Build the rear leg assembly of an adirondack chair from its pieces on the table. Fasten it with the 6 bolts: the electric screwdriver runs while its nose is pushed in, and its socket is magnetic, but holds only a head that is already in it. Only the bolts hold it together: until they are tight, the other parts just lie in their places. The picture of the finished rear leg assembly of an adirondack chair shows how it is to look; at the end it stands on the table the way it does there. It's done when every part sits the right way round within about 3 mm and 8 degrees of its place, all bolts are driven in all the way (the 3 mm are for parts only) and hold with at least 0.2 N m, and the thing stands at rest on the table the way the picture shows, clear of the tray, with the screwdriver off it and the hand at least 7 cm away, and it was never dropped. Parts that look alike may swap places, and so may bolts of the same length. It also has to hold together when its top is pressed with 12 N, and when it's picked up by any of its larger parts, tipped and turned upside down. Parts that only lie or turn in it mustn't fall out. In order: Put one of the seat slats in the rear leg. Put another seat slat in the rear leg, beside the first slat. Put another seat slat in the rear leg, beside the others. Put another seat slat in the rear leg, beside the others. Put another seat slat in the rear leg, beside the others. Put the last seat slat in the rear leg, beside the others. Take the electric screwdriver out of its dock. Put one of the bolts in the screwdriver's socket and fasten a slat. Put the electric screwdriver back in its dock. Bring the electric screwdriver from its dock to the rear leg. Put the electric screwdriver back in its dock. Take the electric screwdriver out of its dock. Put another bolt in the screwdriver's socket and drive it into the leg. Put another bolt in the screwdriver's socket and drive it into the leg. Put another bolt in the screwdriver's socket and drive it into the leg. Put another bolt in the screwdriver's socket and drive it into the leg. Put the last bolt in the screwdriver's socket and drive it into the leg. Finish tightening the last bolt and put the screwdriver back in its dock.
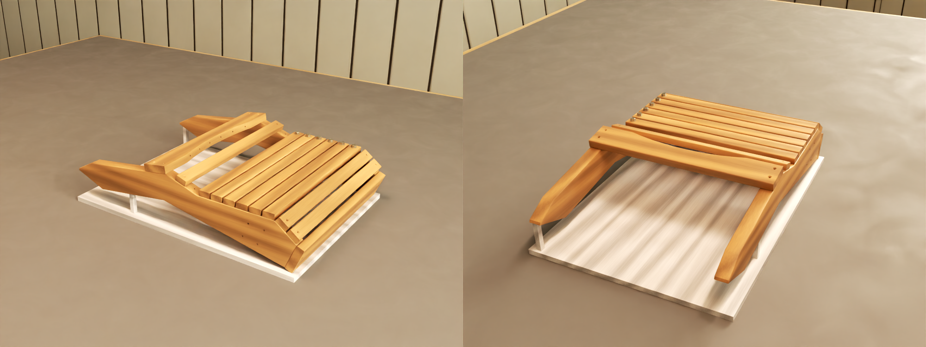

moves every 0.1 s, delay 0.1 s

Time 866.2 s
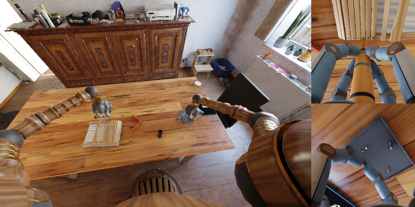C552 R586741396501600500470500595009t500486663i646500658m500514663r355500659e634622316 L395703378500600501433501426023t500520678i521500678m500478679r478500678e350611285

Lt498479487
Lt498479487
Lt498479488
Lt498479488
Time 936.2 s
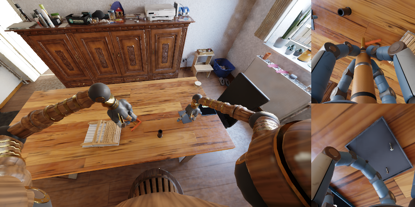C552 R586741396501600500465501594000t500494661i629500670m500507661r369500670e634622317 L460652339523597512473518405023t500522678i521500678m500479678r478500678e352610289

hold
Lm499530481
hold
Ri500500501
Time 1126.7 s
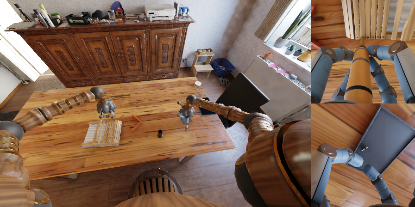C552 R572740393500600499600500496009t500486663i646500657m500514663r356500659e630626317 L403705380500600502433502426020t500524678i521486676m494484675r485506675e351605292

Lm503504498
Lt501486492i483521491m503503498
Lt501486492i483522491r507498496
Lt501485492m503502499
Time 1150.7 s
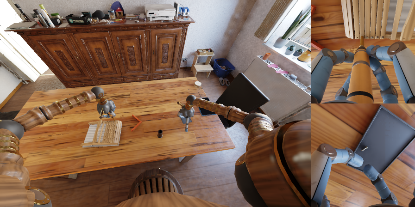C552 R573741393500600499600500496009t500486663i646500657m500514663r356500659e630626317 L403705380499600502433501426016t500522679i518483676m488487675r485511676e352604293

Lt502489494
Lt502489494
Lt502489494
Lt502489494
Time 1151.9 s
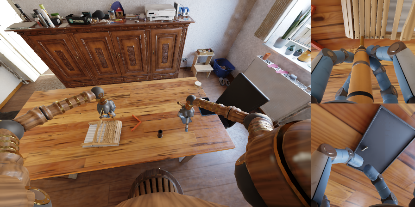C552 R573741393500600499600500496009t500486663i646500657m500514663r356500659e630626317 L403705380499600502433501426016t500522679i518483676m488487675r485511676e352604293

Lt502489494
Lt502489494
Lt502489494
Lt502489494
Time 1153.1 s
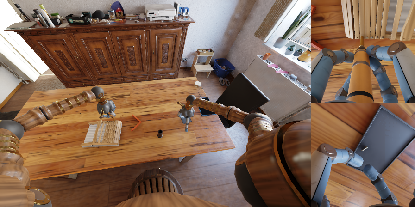C552 R573741393500600499600500496009t500486663i646500657m500514663r356500659e630626317 L403705380499600502433501426016t500522679i518483676m488487675r485511676e352604293

Lt502489494
Lt502489494
Lt502489494
Lt502489494
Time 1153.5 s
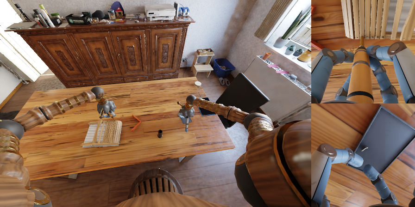C552 R573741393500600499600500496009t500486663i646500657m500514663r356500659e630626317 L403705380499600502433501426016t500522679i518483676m488487675r485511676e352604293

Lt502489494
Lt502489494
Lt502489494
Lt502489494
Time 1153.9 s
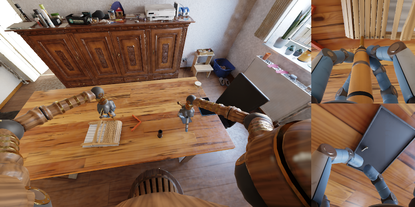C552 R573741393500600499600500496009t500486663i646500657m500514663r356500659e630626317 L403705380499600502433501426016t500522679i518483676m488487675r485511676e352604293

Lt502489494
Lt502489494
Lt502489494
Lt502489494
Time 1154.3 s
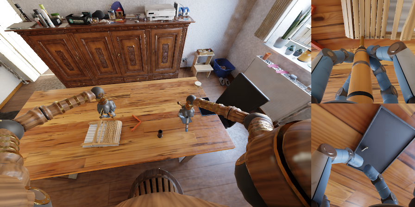C552 R573741393500600499600500496009t500486663i646500657m500514663r356500659e630626317 L403705380499600502433501426016t500522679i518483676m488487675r485511676e352604293

Lt502489494
Lt502489494
Lt502489494
Lt502491495i487508493m505511493r507497496
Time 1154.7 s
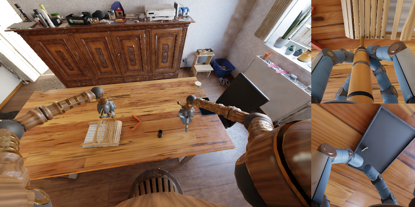C552 R573741393500600499600500496009t500486663i646500657m500514663r356500659e630626317 L403705380500600502433501426016t500522679i518483676m487487675r485511676e352604293

L500499498500500499500t502492496i489509495m505508495r505496497
L500499498501500500500t502493496i491510496m506507496r504495498
L500498499502500501500t501493496i492510496m506506497r504495498
L499498500502500501500t501494496i492511496m506505497r503495498
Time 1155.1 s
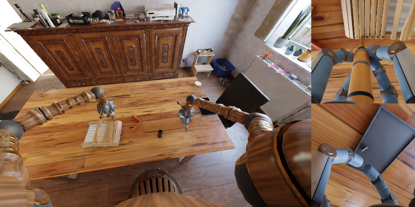C552 R573741393500600499600500496009t500486663i646500657m500514663r356500659e630626317 L403705380499600503433502426017t500523679i519484677m488486675r484510676e351604292

Lt501494497i491510496m506505498r503496499
L500498499501500501500t501494497i491510496m505504498r502496499
L500499499t501494497
Lt501494497
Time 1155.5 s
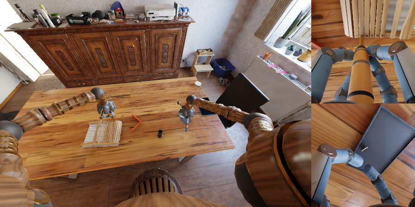C552 R572741393500600499600500496009t500486663i646500657m500514663r356500659e630626317 L403705380498600505433503426018t500524679i522486677m491486676r484508676e351604291

L499499499t501494497i490509496m504504498
Lt501494497m504503498
Lt501494497
Lt501491496i485508493m502507496r505499497
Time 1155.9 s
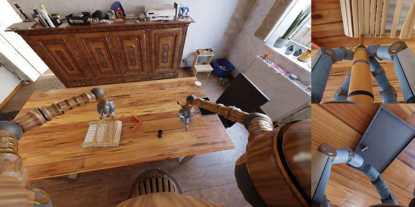C552 R572741393500600499600500496009t500486663i646500657m500514663r356500659e630626318 L403705380498600505433503426018t500524679i522486678m491486676r484507676e351604291

L500500499t501485492i475507486m502517489r515500491
L500501499t501487493i479505489m502515491r513500492
Lt500497499i495502498m501503499r503499499
Lt500501500i503501501m502497501r498498501
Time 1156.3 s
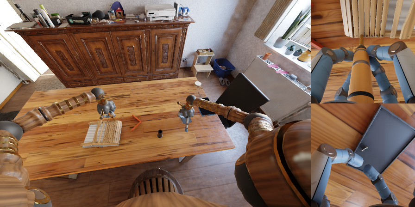C552 R572741393500600499600500496009t500486663i646500657m500514663r356500659e630626318 L403705380498600505433502426016t500523678i520484677m489488675r485509675e351604292

Lt500502500i504502501m502497501r497499501
Lt500503500i503502500m502497500r497499500
Lt500503500i503502500m501497500r497500500
L500501498t500506500i507504501m502490501r491498501
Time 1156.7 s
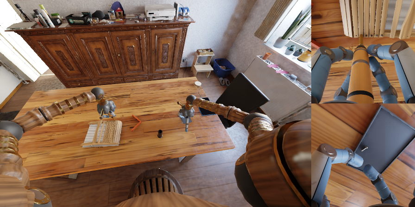C552 R572741393500600499600500496009t500486663i646500657m500514663r356500659e630626318 L402705380498600505433502426021t500525679i524484677m491484676r483508676e351604292

Lt500506500i510509501m505486502r488496502
Li509513501m506487502r489495502
Li503510501m506492502r493495502
Lr496497501
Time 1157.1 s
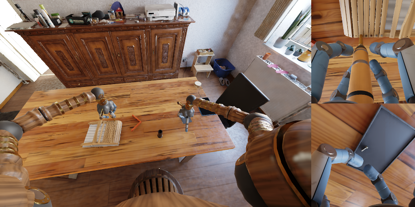C552 R572741393500600499600500496009t500486663i646500657m500514663r356500659e630626318 L402705380498600505433502426040t500532679i533494678m496472677r472504677e351604292

Lm502498501
Li499501500r498499501
L501501498499500499500
hold
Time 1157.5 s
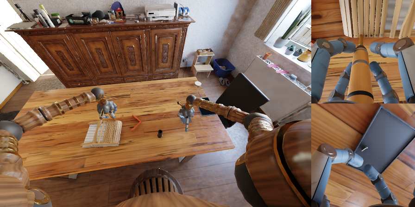C552 R572741393500600499600500496009t500486663i646500657m500514663r356500659e630626318 L402705380498600505433502426044t500532679i533499679m499468678r468501679e351604292

L502501497498500499500
L502500497498500498500m501499500
L501500497498500498500
hold
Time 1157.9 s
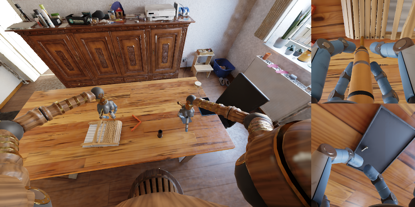C552 R572741393500600499600500496009t500486663i646500657m500514663r356500659e630626318 L403705379500600503433502426045t500532679i533500679m500468679r467500679e351605292

L501501498
Lt500499500i499500500r501500500
Lt500495500i495500500m500504500r506500500
hold
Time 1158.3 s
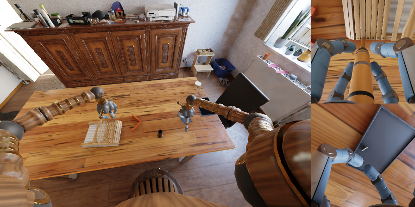C552 R572741393500600499600500496009t500486663i646500657m500514663r356500659e630626318 L403705379501600501433501426045t500532679i533499679m500467679r467500679e351605292

Lt500495500i494501500m500505500r506500500
Lt500495500i494501500m500505500r506500500
Lt500495500i494500500m500505500r506500500
Lt500495500i494500499m500505500r506500499
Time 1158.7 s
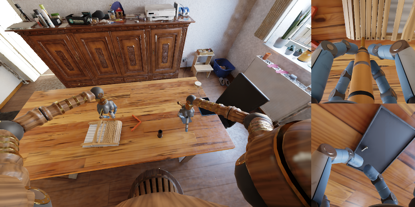C552 R572741393500600499600500496009t500486663i646500657m500514663r356500659e630626318 L403705379501600501433501426032t500525679i526500680m500473679r475500680e351605292

Lt500500499i499500499m500505500r506500499
Lm500505500r503500500
L500501499500500500500t500497499i495500498m500502499r502500499
L500501499t500488495i482500492m500513493r514500492
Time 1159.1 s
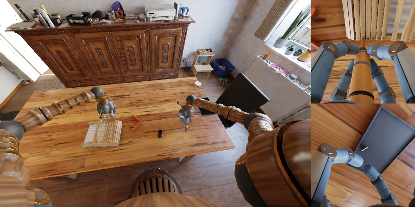C552 R572741393500600499600500496009t500486663i646500657m500514663r356500659e630626318 L403705379501600501433501426028t500524679i526500680m500477679r479500680e351605292

Lt500480490i471500484m500524485r525500484
Lt500477487i466500479m500530480r531500479
hold
hold
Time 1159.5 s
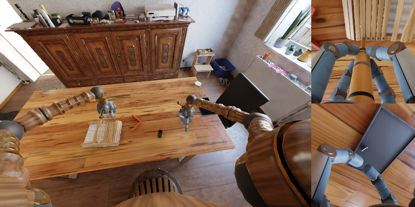C552 R572741393500600499600500496009t500486663i646500657m500514663r356500659e630626318 L403705379501600501433501426024t500521678i523500679m500478678r480500678e351605292

hold
hold
hold
hold
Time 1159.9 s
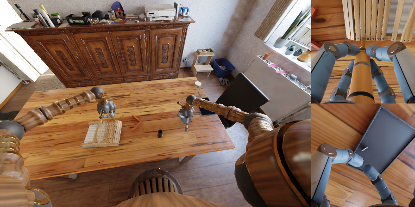C552 R572741393500600499600500496009t500486663i646500657m500514663r356500659e630626318 L403705379501600501433501426024t500521678i523500679m500478678r480500678e351605292

Li467501480
hold
hold
hold
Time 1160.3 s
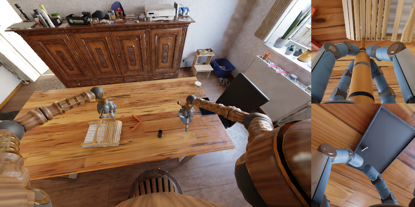C552 R572741393500600499600500496009t500486663i646500657m500514663r356500659e630626318 L403705379501600501433501426024t500521678i523500679m500478678r480500678e352605292

hold
hold
hold
Lt500479488
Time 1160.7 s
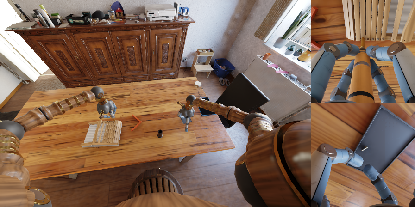C552 R572741393500600499600500496009t500486663i646500657m500514663r356500659e630626318 L403705379501600501433501426024t500521678i523500679m500478678r480500678e352605292

hold
hold
hold
hold
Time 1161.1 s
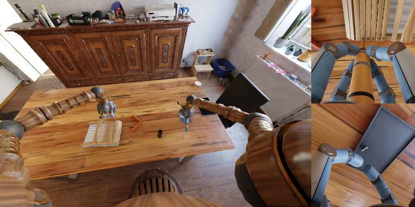C552 R572741393500600499600500496009t500486663i646500657m500514663r356500659e630626318 L403705379501600501433501426024t500521678i523500679m500478678r480500678e351605292

hold
hold
Lr530501480
Li467502479
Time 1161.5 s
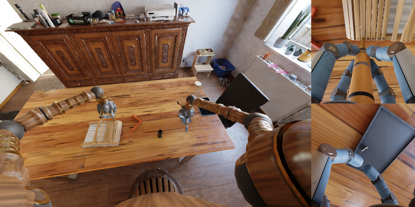C552 R572741393500600499600500496009t500486663i646500657m500514663r356500659e630626318 L403705379501600501433501426024t500521678i523500679m500478678r480500678e352605292

hold
hold
hold
hold
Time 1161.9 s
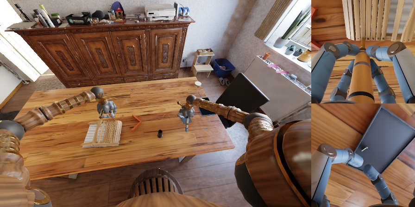C552 R572741393500600499600500496009t500486663i646500657m500514663r356500659e630626318 L403705379501600501433501426024t500521678i523500679m500478678r480500678e351605292

Lm501529481
hold
hold
hold
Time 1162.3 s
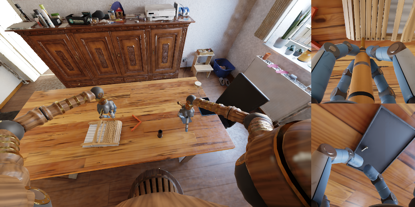C552 R572741393500600499600500496009t500486663i646500657m500514663r356500659e630626318 L403705379501600501433501426024t500521678i523500679m500478678r480500678e352605292

hold
R499501500 L499500499
R498504501 L498499499501500498500
R497508503500501500500 L494499498501500495500
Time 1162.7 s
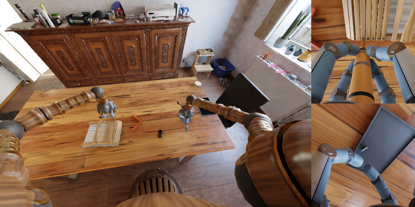C552 R572741393500600499600500496009t500486663i646500657m500514663r356500659e630626318 L403705379501600501433501426024t500521678i523500679m500478678r480500678e351605292

R495511504 L489499497502500490500
R495512504500501500500e488505509 L486499497502500486500
R497510503 L484500496503500484500e492512475
R499507502501501500500 L483501496503500484500
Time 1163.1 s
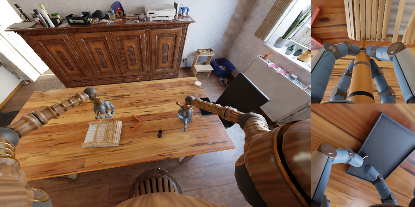C552 R571746395500600499600500495009t500486663i646500657m500514663r356500659e626628320 L400705378514599502434511426024t500521678i523500679m500478678r480500678e348608284

R501504499 L484502496503500484500
R503503498 L485501496503500485500
R503503499t500499501 L487499497503500486500
R503503499t500498501 L490495498502500490500
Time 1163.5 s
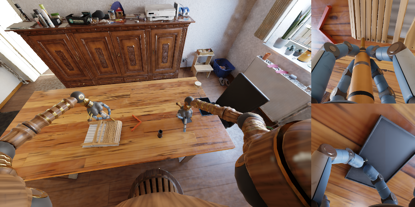C552 R571748396500600500600500494008t500487662i646500657m500514663r356500659e625629320 L394707377537593506439530427024t500521678i523500679m500478678r480500678e347615273

R503503499t500498502 L495491498500500495500
R503503499t500497502 L503485496500499498500
Rt500497503 L514480492499498501500e493492495
Rt500502502m500495500r498500498 L524475486498496502500
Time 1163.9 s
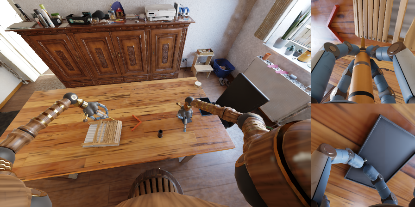C552 R572748396500600499600500494008t500487661i646500657m500514663r356500659e625630320 L392703377547588508443537427024t500521678i523500679m500478678r480500678e347618269

L534471481498494503500e491487492
Rt500503502m500495500 L541470477498494503500
Rt500503502m500495500 L541469476497494503500r530502480
Rt500503501 L541470476497494503500e495487502
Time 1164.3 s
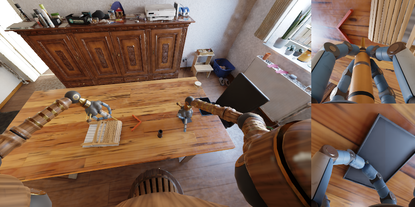C552 R572749396500600499600500494000t500491661i646500657m500510663r356500660e625629320 L405692369542590510447533422024t500521678i523500679m500478678r480500678e342612264

Rt500500499i499500501m500498499r498500498 L540470478498494503500
Rt500502498i496500504m500495496r500501500 L540470478498493503500
R499500498i493500506m500494496r503500503 L540470478497493503500
R499497498t500503498i492500506m500494496r506500505 L540470478497494503500e501488518
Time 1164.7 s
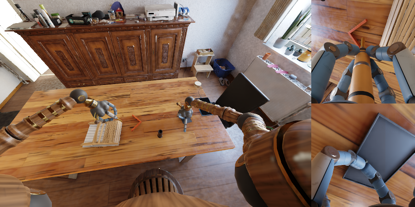C552 R572749396500600500600500494000t500492662i644500659m500507662r358500661e625630320 L424677358535593511455527415024t500521678i523500679m500478678r480500678e340606266

R500493497t500504497i492500506m500494495r507500506 L541470478498494502500
R501488497i492500506m500493495r508500506 L541471478498494502500
R501484495i492500505r507500505 L541471477498493503500e508491531
R501484494t500503498i492500505m500496497r502500501 L541472477499493503500
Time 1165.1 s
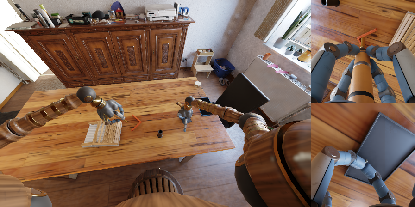C552 R572746395500600500600500494000t500492662i635500666m500507662r366500667e626629319 L440667350530595511462523410023t500521678i523500679m500478678r480500678e341603273

R501488495i494500504r497500497 L540473477499494503500
R500493497i497500502r494500495 L534476480498495502500
R500497498i499500500r492500495 L525482485498496501500e513492527
Ri501500499 L514489491499497501500
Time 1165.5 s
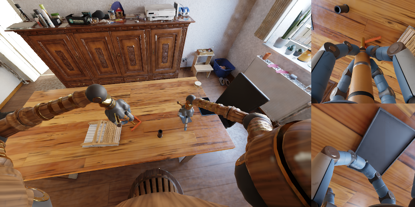C552 R572741394500600500600500494000t500492662i627500671m500507662r372500672e629626318 L456654341524596513470520407023t500521678i523500679m500478678r480500678e346599288

Rm500496498r494500495 L505495496500499500500
Ri502500499r498500498
Rr502500501
Rm500497497r505500503
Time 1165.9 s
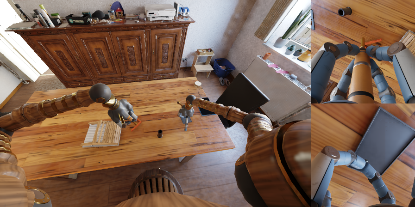C552 R572741393500600499600500494000t500492663i628500671m500506663r365500667e629627318 L460652339523596513473519406023t500521678i523500679m500478678r480500678e348597292

Rr505500503
Rr504500502
hold
hold
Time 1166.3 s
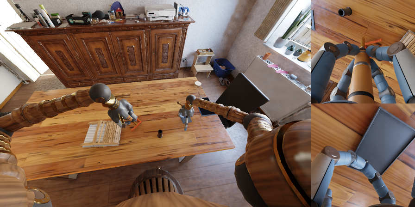C552 R572741393500600500600500494000t500492662i629500670m500507662r371500670e629627318 L460652339523596513473519406023t500521678i523500679m500478678r480500678e348597292

hold
hold
hold
Rm500496498
hold
hold
hold
hold
hold
hold
hold
hold
Rm500497498
Rt500504497
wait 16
Lt501480488
hold
Lr530502480
Rt500504496
hold
Li467502479
hold
hold
Lm501529481
hold
hold
hold
hold
hold
Rm500498499
Lt501480488
Lt501480488
Lt501480488
Lt501480488
Lt501480488
Lt501480488
Lt501480488
hold
hold
hold
hold
hold
hold
hold
hold
Lt501480489
Lt501480489
Lr530503480
Lt501480488
Lt501479488
Lt501479488r530502480
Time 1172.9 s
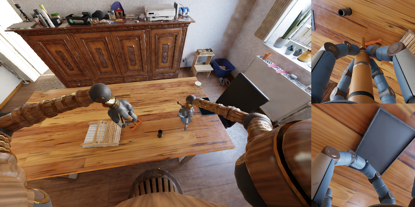C552 R572741393500600500600500494000t500492663i629500670m500507663r371500670e629627318 L460652339523596513473519406023t500522679i523500679m500479678r480501678e348598292

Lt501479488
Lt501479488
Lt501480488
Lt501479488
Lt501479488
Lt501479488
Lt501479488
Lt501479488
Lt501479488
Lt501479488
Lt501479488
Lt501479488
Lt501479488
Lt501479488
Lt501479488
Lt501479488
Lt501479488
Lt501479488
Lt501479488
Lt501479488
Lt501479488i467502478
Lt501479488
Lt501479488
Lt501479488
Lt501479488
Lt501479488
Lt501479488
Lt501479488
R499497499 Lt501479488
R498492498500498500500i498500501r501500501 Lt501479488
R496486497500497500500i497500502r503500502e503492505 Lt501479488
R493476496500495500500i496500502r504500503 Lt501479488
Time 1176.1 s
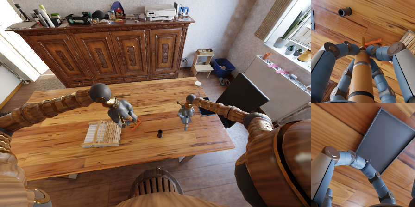C552 R571738393500600500600500497000t500492663i627500671m500507663r372500671e630625318 L460652339523596513473519406023t500522679i523500679m500479678r480501678e348597292

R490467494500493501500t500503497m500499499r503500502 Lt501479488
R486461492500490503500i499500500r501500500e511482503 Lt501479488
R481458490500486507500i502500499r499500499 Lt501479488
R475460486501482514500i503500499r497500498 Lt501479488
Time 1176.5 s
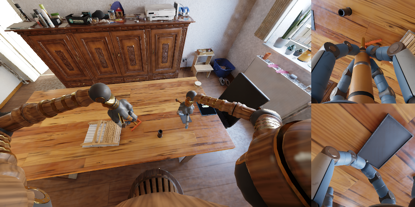C552 R566724390497600500600503509000t500492662i625500672m500507663r375500672e635619318 L460652339523596513473519406023t500522679i523500679m500479678r480501678e348597292

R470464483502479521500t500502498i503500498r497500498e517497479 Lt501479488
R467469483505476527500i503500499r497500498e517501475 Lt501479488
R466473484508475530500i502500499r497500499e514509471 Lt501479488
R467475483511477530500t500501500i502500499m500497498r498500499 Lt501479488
